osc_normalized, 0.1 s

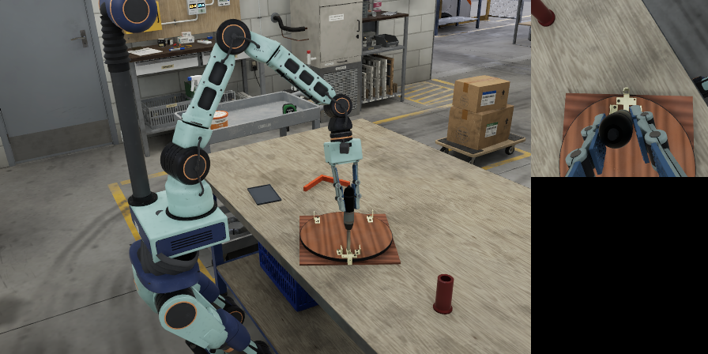R 445 -189 944, -7 -31 -95, -97 23 0, 30. Base. Camera -314 -1274 1635, 38 83 -41, 90 -44 -6

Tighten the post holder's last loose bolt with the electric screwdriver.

[0.000, 0.000, 0.000, 0.000, 0.000, 0.000, 0.78, 0.000, 0.000, 0.000]
